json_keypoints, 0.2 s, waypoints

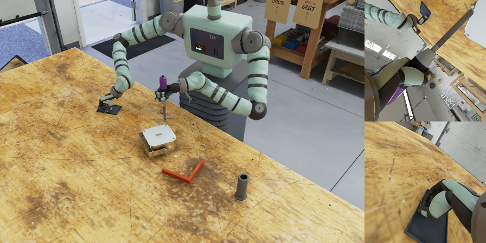R 488 -377 4, 27 5 -96, 32 -95 4, 0, tips 15 33 90, 16 44 92, 6 37 60. L 510 -8 240, 100 -5 -8, 5 100 7, 0, tips 30 -55 85, 17 -30 60, 5 -29 59. Base. Camera 1424 748 1026, -65 -45 -61, -56 83 0
{"right": {"points": [455.7, -383.4, 119.7, 485.1, -367.4, 4.0, 491.5, -386.3, 4.8], "thumb": [14.6, 33.1, 90.1], "index": [15.9, 44.3, 91.6], "middle": [5.6, 36.5, 60.1]}, "left": {"points": [390.0, -2.7, 248.8, 510.0, 1.7, 240.3, 509.0, -18.2, 238.8], "thumb": [30.3, -55.1, 85.1], "index": [16.6, -29.6, 59.6], "middle": [4.6, -28.6, 59.1]}, "base": [0.0, 0.0, 0.000]}

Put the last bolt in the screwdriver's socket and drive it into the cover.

{"right": {"points": [455.4, -382.5, 120.8, 484.9, -366.4, 5.2, 491.3, -385.4, 5.9], "thumb": [15.1, 35.4, 89.7], "index": [15.8, 42.4, 90.7], "middle": [5.5, 36.4, 59.9]}, "left": {"points": [389.8, -2.7, 249.8, 509.8, 1.7, 240.7, 508.8, -18.2, 239.3], "thumb": [29.0, -62.2, 81.0], "index": [17.6, -38.7, 42.8], "middle": [4.9, -38.5, 48.0]}, "base": [0.0, 0.2, 0.000]}
